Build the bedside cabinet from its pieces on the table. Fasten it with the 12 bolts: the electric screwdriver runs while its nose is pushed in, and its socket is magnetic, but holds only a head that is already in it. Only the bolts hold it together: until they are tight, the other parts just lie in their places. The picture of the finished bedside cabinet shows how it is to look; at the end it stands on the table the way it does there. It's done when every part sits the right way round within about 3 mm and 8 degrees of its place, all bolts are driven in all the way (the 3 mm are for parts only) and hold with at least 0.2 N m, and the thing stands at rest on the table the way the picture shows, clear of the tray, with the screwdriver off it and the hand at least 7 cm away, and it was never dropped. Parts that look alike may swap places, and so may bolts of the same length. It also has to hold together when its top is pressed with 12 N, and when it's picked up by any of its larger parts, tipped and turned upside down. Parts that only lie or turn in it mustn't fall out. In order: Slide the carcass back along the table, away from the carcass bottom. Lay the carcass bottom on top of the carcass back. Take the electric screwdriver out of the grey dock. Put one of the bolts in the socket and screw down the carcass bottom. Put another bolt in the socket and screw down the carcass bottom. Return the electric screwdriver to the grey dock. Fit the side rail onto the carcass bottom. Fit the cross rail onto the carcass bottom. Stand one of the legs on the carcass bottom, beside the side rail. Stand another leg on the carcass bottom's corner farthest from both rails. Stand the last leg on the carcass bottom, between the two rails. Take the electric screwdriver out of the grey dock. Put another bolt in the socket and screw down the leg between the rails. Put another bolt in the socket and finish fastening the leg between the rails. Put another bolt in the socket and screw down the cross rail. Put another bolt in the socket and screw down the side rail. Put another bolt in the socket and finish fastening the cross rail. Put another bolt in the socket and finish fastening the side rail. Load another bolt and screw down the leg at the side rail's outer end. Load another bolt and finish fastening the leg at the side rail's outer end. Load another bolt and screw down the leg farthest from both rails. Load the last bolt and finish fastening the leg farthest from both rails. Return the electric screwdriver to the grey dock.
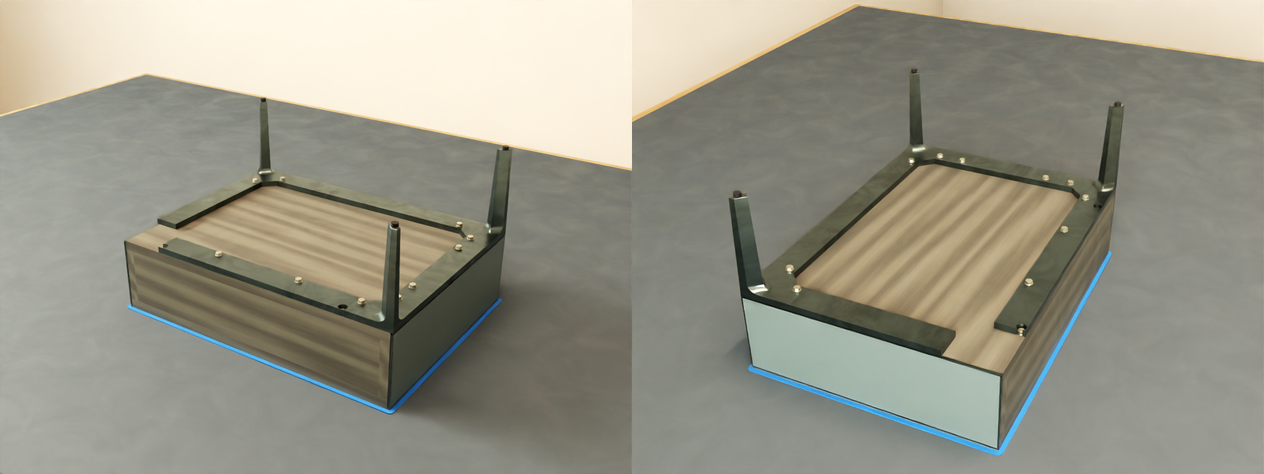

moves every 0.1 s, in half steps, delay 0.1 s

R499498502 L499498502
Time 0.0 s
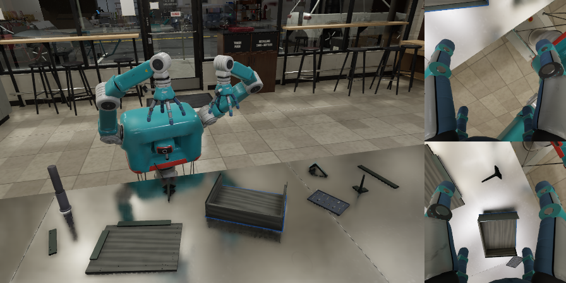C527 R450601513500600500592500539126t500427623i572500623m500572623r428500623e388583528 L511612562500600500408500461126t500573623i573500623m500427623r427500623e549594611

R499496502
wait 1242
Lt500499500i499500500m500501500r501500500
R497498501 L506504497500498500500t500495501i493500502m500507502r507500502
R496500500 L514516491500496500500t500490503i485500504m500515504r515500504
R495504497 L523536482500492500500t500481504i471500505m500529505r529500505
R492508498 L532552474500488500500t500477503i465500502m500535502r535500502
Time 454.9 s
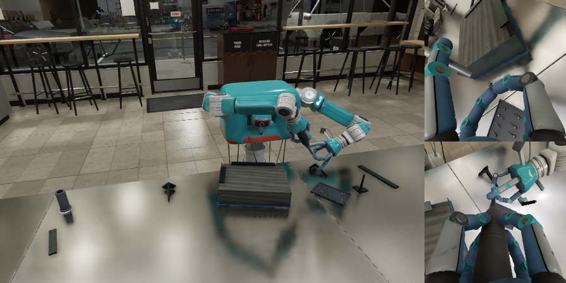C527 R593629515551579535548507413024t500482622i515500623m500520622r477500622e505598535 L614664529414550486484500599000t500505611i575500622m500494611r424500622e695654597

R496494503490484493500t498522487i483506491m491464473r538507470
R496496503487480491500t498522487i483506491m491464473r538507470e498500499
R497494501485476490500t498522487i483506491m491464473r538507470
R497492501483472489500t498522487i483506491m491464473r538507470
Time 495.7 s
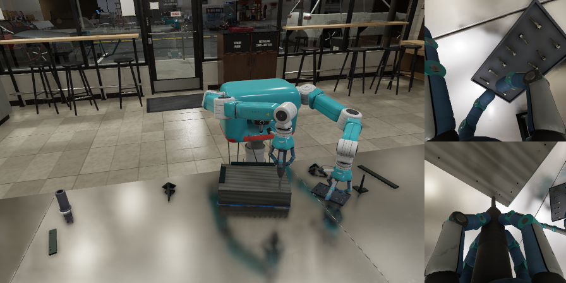C527 R564644488502600501595498468024t500482622i515500623m500520622r477500622e510601535 L632687495501600500436501576007t500510611i594500611m500490611r404500609e662630560

Rt498523486i483505491m491464473r538506471
Rt498523486i483505491m491464473r538506471
Rt498523486i483505491m491464473r538506471
Rt498523486i483505491m491464474r538506471
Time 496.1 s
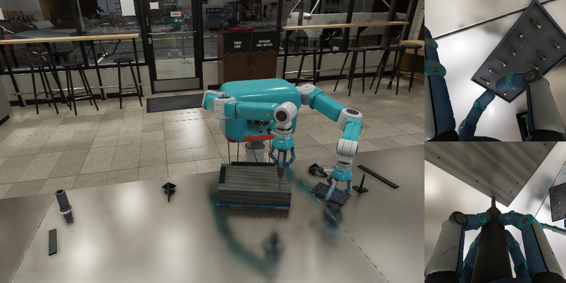C527 R564644488502600501595498468024t500482622i515500623m500520622r477500622e510601535 L632687495501600500436501576007t500510611i594500611m500490611r404500609e662630560

Rt498523486i483505491m491464474r538506471
Rt498523486i483505491m491464473r538506471
Rt498523486i483505491m491464473r538506471
R499512502t498523486i483505491m491464473r538506471
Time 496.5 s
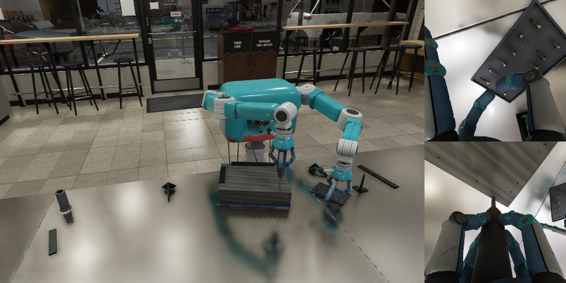C527 R564645488502600501595498468024t500482622i515500623m500520622r477500622e510601535 L632687495501600500436501576007t500510611i594500611m500490611r404500609e662630560

Rt498523486i483505491m491464474r538506471
Rt498523486i483505491m491464473r538506471
R500514500t498523486i483505491m491464473r538506471
Rt498523486i483505491m491464473r538506471
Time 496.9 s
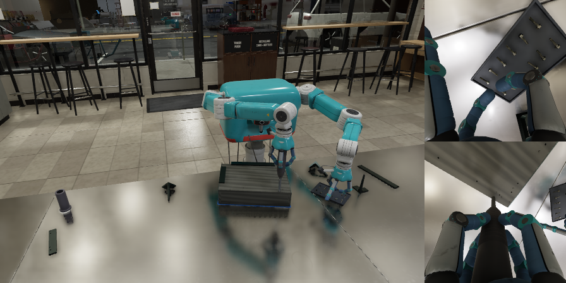C527 R564645488502600501595498468024t500482622i515500623m500520622r477500622e510601535 L632686495501600500436501576007t500510611i594500611m500490611r404500609e662630560

Rt498523486i483505491m491464473r538506471
Rt498523486i483505491m491464474r538506471
Rt498523486i483505491m491464474r538506471
Rt498523486i483505491m491464473r538506471
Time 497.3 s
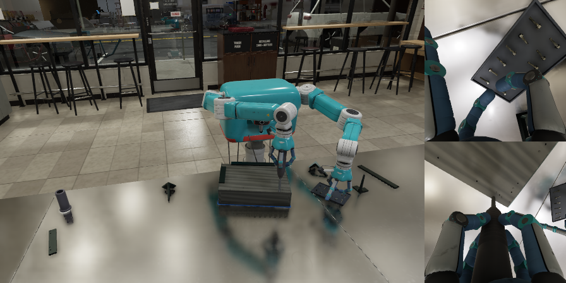C527 R564645488502600501595498468024t500482622i515500623m500520622r477500622e510602535 L632686495501600500436501576007t500510611i594500611m500490611r404500609e662630560

Rt498523486i483505491m491464473r538506471
Rt498523486i483505491m491464473r538506471
R499514502t498523486i483505491m491464474r538506471
Rt498523486i483505491m491464474r538506471
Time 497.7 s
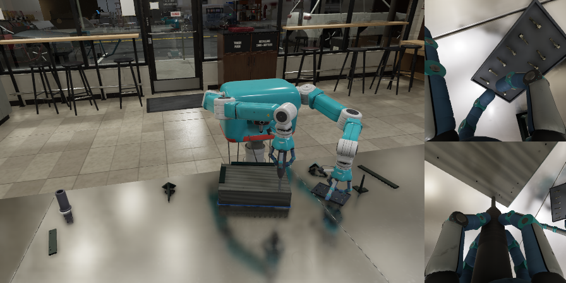C527 R564645488502600501595498468024t500482622i515500623m500519622r477500622e510602535 L632687495501600500436501576007t500510611i594500611m500490611r404500609e662630560

Rt498523486i483505491m491464473r538506471
Rt498523486i483505491m491464473r538506471
Rt498523486i483505491m491464473r538506471
Rt498523486i483505491m491464473r538506471
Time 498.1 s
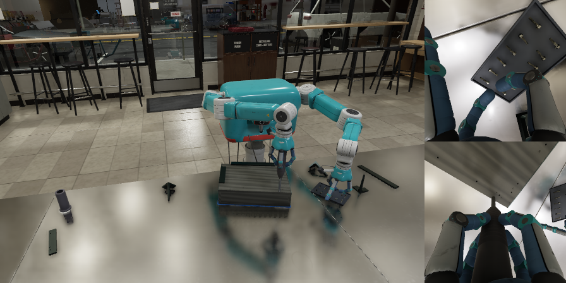C527 R564645488502600501595498468024t500482622i515500623m500520622r477500622e510602535 L632686495501600500436501576007t500510611i594500611m500490611r404500609e662630560

Rt498523486i483505491m491464474r538506471
Rt498523486i483505491m491464474r538506471
Rt498523486i483505491m491464473r538506471
Rt498523486i483505491m491464473r538506471
Rt498523486i483505491m491464473r538506471
Rt498523486i483505491m491464474r538506471
Rt498523486i483505491m491464474r538506471
Rt498523486i483505491m491464473r538506471 L500500500
Rt498523486i483505491m491464473r538506471 L500508500
Rt498523486i483505491m491464473r538506471 L502520501
Rt498523486i483505491m491464474r538506471 L504534500499502502500
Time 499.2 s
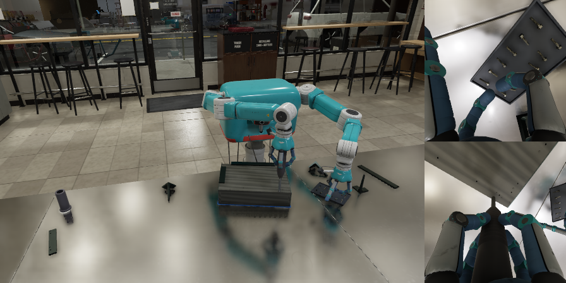C527 R564645488502600501595498468024t500482622i515500623m500520622r477500622e510602535 L632689495501600500435501576007t500510611i594500611m500490611r404500609e662632561

Rt498523486i483505491m491464474r538506471 L504538500
Rt498523486i483505491m491464473r538506471 L501532498
Rt498523486i483505491m491464473r538506471 L500524500
Rt498523486i483505491m491464473r538506471 L500516500
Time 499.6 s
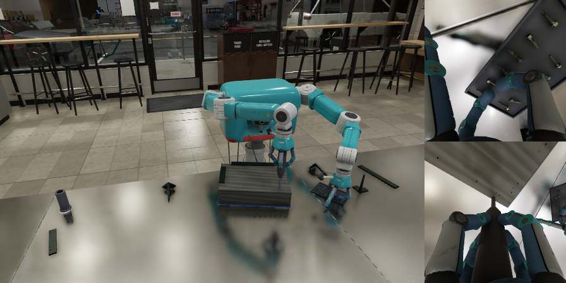C527 R564645488502600501595498468024t500482622i515500623m500520622r477500622e510602535 L633696495500600499436500577007t500510611i594500611m500490611r404500609e661635561

Rt498523486i483505491m491464474r538506471 L502508501
Rt498523486i483505491m491464474r538506471
Rt498523486i483505491m491464473r538506471
Rt498523486i483505491m491464473r538506471 Lm500499501
Rt498523486i483505491m491464473r538506471
Rt498523486i483505491m491464473r538506471 Lm500498501
Rt498523486i483505491m491464473r538506471
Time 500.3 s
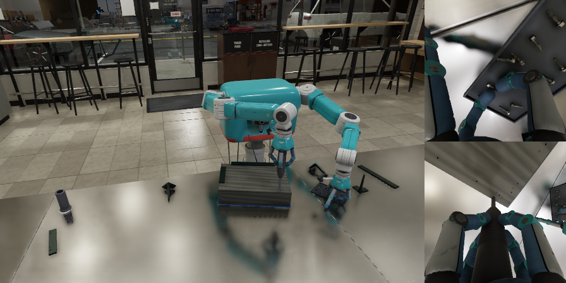C527 R564645488502600501595498468024t500482622i515500623m500520622r477500622e510602535 L633697495500600499436501577006t500510611i594500611m500490611r404500609e661636561

Rt498523486i483505491m491464473r538506471 Lt500501501
Rt498523486i483505491m491464473r538506471
Rt498523486i483505491m491464473r538506471
Rt498523486i483505491m491464473r538506471
Rt498523486i483505491m491464473r538506471
Rt498523486i483505491m491464473r538506471
Rt498523486i483505491m491464473r538506471
Rt498523486i483505491m491464473r538506471 Lm500498502
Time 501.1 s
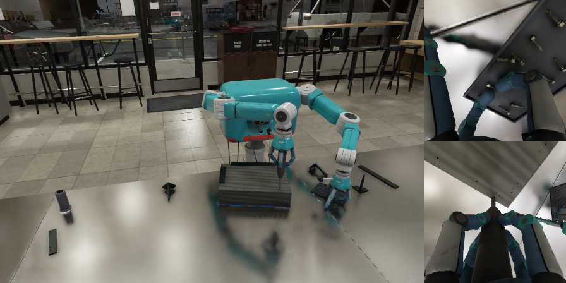C527 R564645488502600501595498468024t500482622i515500623m500520622r477500622e510602535 L633697495500600499436501577007t500510611i594500611m500490611r404500609e661636561

Rt498523486i483505491m491464473r538506471
Rt498523486i483505491m491464473r538506471
Rt498523486i483505491m491464473r538506471
Rt498523486i483505491m491464473r538506471 Lt500501502
Rt498523486i483505491m491464473r538506471
Rt498523486i483505491m491464473r538506471
Rt498523486i483505491m491464473r538506471 L502506501m500498502
Rt498523486i483505491m491464473r538506471 Lt500502501
Rt498523486i483505491m491464473r538506471 L502508501
Rt498523486i483505491m491464473r538506471
Rt498523486i483505491m491464473r538506471 Lm500497502
Rt498523486i483505491m491464473r538506471
Rt498523486i483505491m491464473r538506471
Rt498523486i483505491m491464473r538506471 Lt500502502
Rt498523486i483505491m491464473r538506471
Rt498523486i483505491m491464473r538506471
Rt498523486i483505491m491464473r538506471
Rt498523486i483505491m491464473r538506471
Rt498523486i483505491m491464473r538506471 Lt500496501i503500498m500503501
Rt498523486i483505491m491464473r538506471 Lm500504501
Rt498523486i483505491m491464473r538506471 Lt500495500m500505500
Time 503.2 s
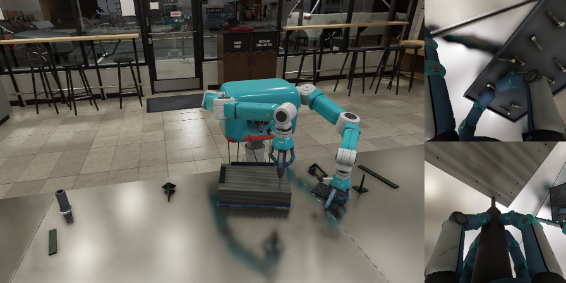C527 R564645488502600501595498468024t500482622i515500623m500520622r477500622e510602535 L633697495500600499436501577006t500510611i594500611m500490611r404500609e661636561

R500514500t498523486i483505491m491464473r538506471 Lt500495500m500505500
Rt498523486i483505491m491464473r538506471 Lt500499499m500501499
Rt498523486i483505491m491464473r538506471 Lt500498498i497500503m500504497r502500501
Rt498523486i483505491m491464473r538506471 L502506501i495500504m500504496r504500503
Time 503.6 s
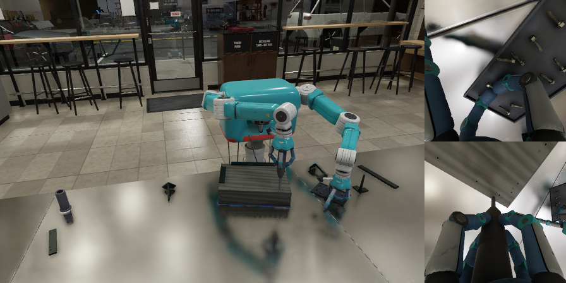C527 R564645488502600501595498468024t500482622i515500623m500520622r477500622e510602535 L633697495500600499436501577000t500505611i596500609m500494611r404500609e661636561

Rt498523486i483505491m491464473r538506471 L502500501i495500504r505500504
Rt498523486i483505491m491464473r538506471 L502494501i495500504m500503498
Rt498523486i483505491m491464473r538506471 L500488500i495500504m500504497r501500501
Rt498523485i483505490m491464473r538506471 L497482501t500497498i495500504m500505497r501500501
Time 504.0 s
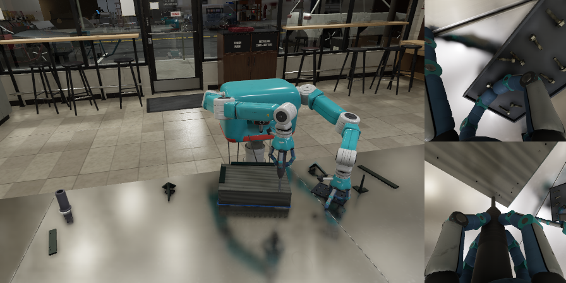C527 R564645488502600501595498468024t500482622i515500623m500520622r477500622e510602535 L633697495500600499436501577000t500506610i591500613m500494610r411500614e661636561

Rt498523485i483505490m491464473r538506471 L497476501t500496498i494500504m500506496r501500501
Rt498523486i483505491m491464473r538506471 L500474500r502500502
Rt498523486i483505491m491464473r538506471 L500476500i496500502r503500502
Rt498523486i483505491m491464473r538506471 L500480500i496500502m500507495
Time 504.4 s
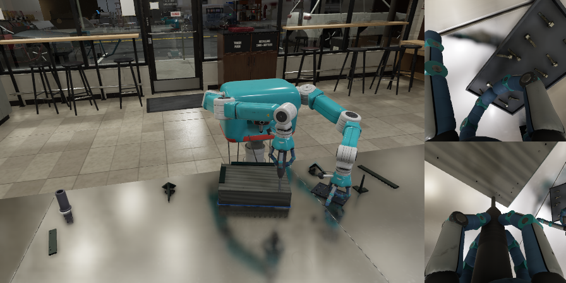C527 R564645488502600501595498468024t500482622i515500622m500520622r477500622e510602535 L633693495500600499436501577000t500505610i584500618m500494610r413500616e662633561

Rt498523486i483505491m491464473r538506471 L500488500i495500503r502500501
Rt498523486i483505491m491464473r538506471 Li495500503r502500501
Rt498523486i483505491m491464473r538506471 Li495500502r503500502
Rt498523486i483505491m491464473r538506471 Li498500501r504500502
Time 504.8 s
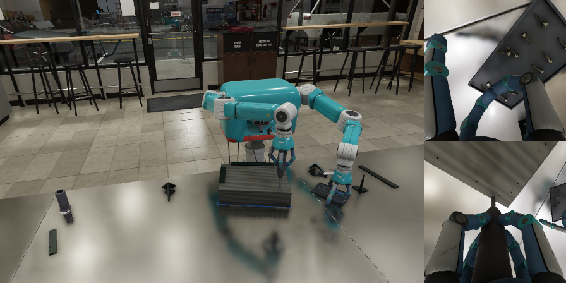C527 R564645488502600501595498468024t500482622i515500622m500520622r477500622e510602535 L633691495500600499436500577000t500505611i579500620m500494611r416500618e662632561

Rt498523486i483505491m491464473r538506471 Li498500501
Rt498523486i483505491m491464473r538506471 Li498500501r502500501
Rt498523486i483505491m491464473r538506471 Lr502500501
Rt498523486i483505491m491464473r538506471 Li499500500r503500501
Rt498523486i483505491m491464473r538506471 Li499500500r502500501
Rt498523486i483505491m491464473r538506471 Lr502500501
Rt498523486i483505491m491464473r538506471 Lr503500501
Rt498523486i483505491m491464473r538506471 Lr502500501
Rt498523486i483505491m491464473r538506471
